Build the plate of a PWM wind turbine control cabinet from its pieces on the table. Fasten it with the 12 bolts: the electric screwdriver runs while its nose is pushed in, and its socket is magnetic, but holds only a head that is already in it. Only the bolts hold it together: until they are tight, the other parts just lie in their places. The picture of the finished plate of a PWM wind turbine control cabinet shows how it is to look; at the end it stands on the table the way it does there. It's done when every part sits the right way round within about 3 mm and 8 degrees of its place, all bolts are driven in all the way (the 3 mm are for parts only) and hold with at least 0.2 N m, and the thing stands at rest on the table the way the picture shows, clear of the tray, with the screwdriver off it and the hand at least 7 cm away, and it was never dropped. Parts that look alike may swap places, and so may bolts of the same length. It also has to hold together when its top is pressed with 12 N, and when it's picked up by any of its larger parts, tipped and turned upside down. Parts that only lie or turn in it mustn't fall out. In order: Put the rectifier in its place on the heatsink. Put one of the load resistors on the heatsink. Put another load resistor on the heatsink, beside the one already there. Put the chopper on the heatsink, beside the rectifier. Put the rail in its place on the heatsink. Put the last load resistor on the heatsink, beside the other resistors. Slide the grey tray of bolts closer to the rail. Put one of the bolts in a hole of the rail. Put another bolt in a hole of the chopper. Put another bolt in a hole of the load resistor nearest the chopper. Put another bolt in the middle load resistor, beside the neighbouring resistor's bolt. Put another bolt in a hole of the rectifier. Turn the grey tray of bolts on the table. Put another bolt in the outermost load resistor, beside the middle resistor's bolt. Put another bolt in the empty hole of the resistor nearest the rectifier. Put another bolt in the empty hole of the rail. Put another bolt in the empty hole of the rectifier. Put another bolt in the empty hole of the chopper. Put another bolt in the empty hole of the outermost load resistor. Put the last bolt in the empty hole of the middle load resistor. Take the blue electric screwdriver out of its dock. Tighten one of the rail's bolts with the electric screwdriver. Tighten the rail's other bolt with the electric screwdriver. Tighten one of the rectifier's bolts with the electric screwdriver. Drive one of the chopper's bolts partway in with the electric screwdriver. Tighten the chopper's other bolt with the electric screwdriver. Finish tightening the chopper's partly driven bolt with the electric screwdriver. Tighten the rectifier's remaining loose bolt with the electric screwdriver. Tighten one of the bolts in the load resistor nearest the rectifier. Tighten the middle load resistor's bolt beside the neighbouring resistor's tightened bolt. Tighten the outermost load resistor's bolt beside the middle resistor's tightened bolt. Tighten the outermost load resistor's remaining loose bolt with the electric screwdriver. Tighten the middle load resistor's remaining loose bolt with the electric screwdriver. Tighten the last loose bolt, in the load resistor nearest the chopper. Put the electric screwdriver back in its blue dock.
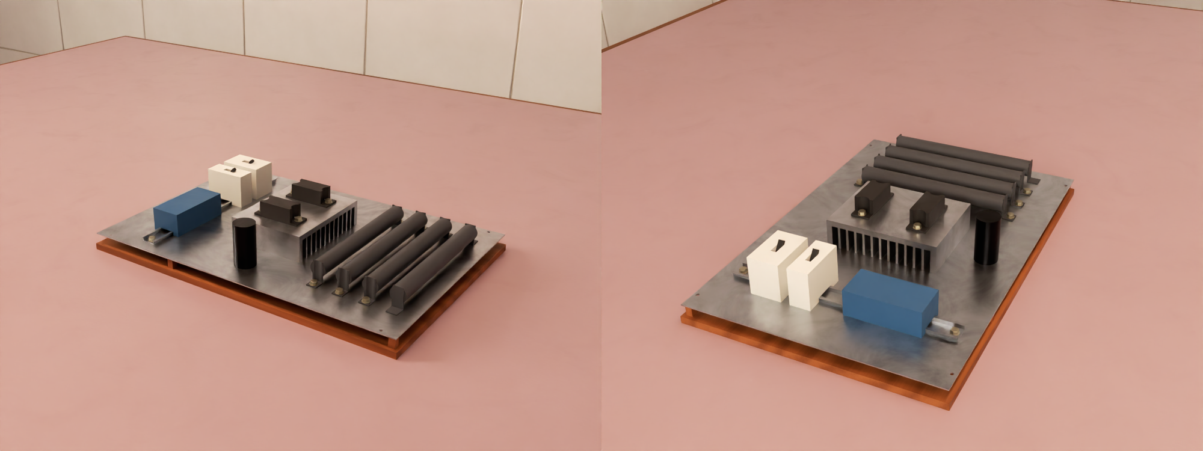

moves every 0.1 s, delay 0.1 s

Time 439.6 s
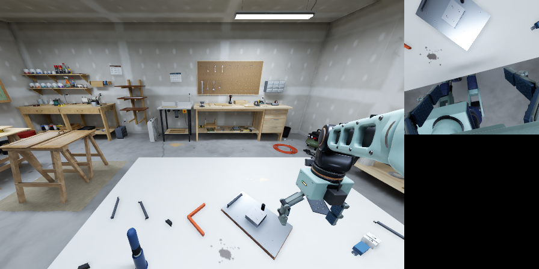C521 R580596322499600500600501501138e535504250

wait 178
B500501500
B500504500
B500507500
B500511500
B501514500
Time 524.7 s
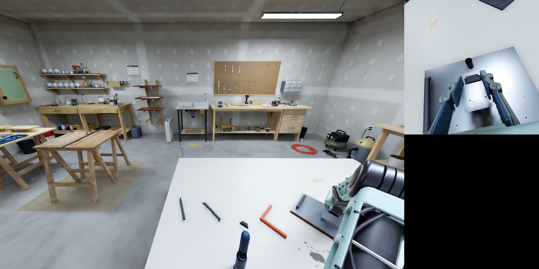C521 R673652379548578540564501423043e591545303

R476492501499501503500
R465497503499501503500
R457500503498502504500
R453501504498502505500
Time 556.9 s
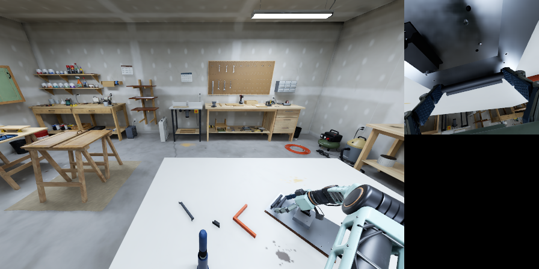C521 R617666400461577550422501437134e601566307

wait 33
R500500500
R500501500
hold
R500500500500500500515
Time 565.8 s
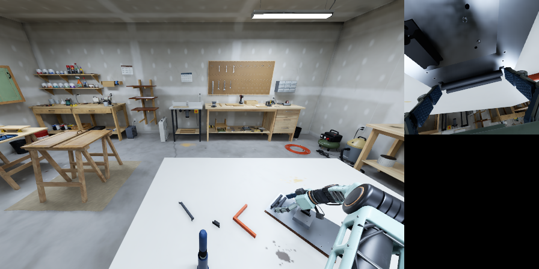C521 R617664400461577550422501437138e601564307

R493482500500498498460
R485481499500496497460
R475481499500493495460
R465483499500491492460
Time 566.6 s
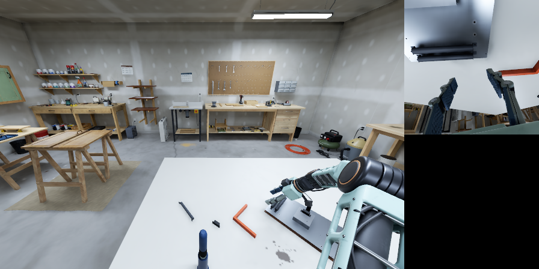C521 R596651399466583544437514424066e587543305

R450498498499486490500e473481504
R450498498499486490500
R451498498499486490500
R449499499499486491500
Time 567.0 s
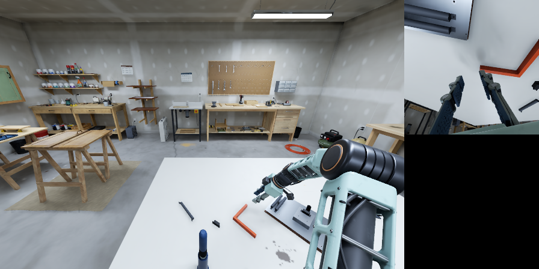C521 R571649397472589536460523411040e571532308

R451500498498486491500
R451500497498486491500
R450500497498485492500
R450501497497485492500
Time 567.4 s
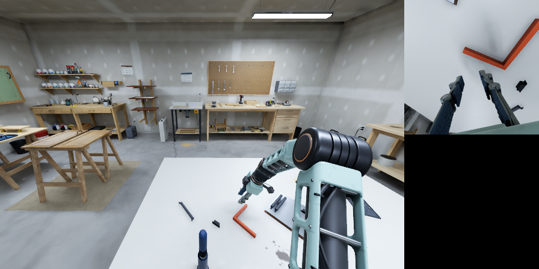C521 R551649396477593529481525405040e560529310

R449502498497485492500
R450503498498485492500
R452503498497485493500e471503509
R449503498497485493500
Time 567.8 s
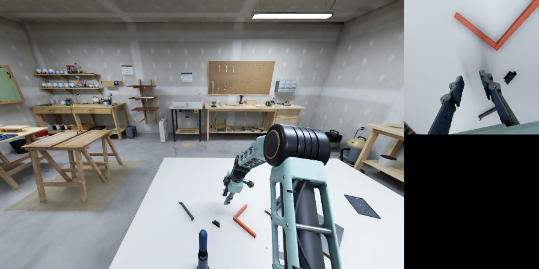C521 R530650395483596521506523403040e545527314

R449504498497485493500
R450504498496484493500
R451504498496484494500
R450504497496485495500
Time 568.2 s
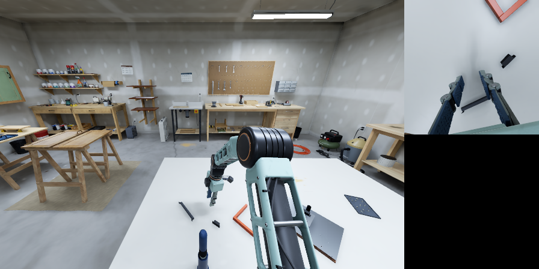C521 R507652394490599513531515406040e531530318

R452505497496485495500
R455507497496486495500e476518512
R460508497496487496500
R468508498497490498500
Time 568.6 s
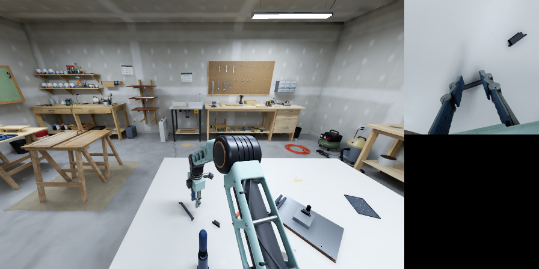C521 R484655392497600504555505417040e516540324

R477508499498493499500
R488507500499496499500
R495505500
hold
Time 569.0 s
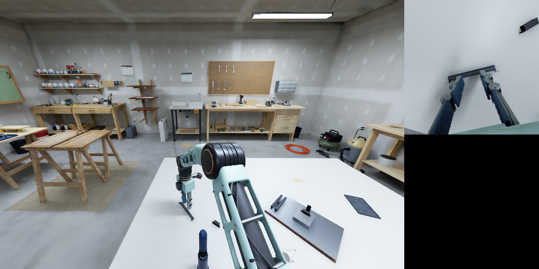C521 R475658391499600500563501422040e512544326

R500500501
hold
R500500500
hold
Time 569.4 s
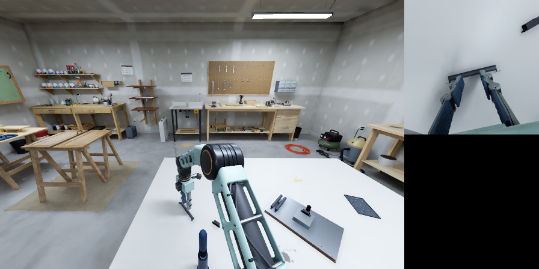C521 R475658391499600501563501422040e511544326

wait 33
R500501500
R501503500
R501505500
R501508500500501500500
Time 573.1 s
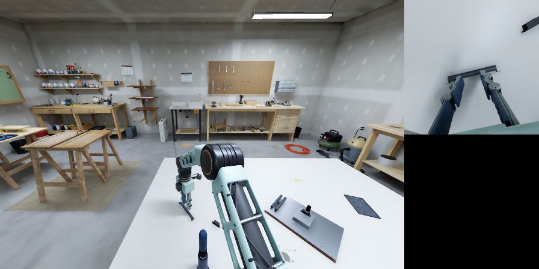C521 R475659391499600501563501422040e511544326

R500510500
R500510500
R500508500
R500506500
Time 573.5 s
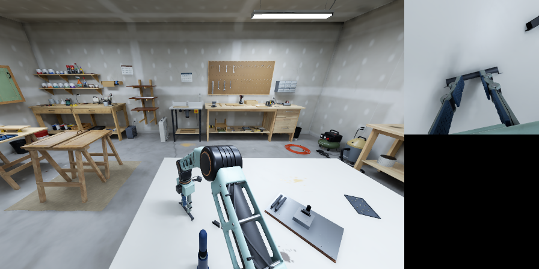C521 R475663391499600501562501422040e511546327

R500504500
hold
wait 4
R500501500
hold
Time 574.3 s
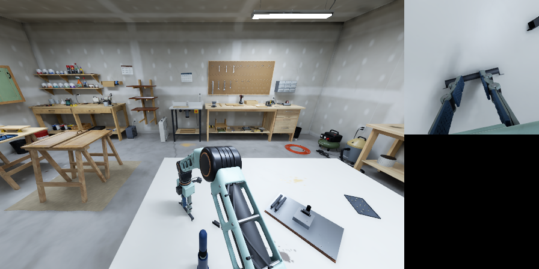C521 R475664391499600501562501422040e511547327

R500502500
R500502500
R500503500
hold
R499503499
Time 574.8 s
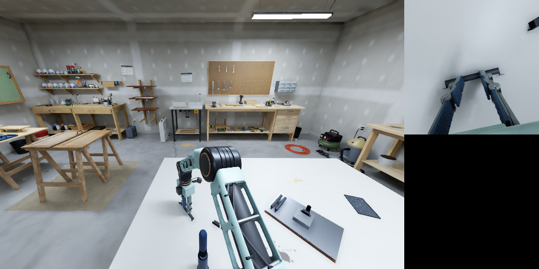C521 R475665392499600501562501422040e511547328

R498502498
R497502497
R496502497
R496502497
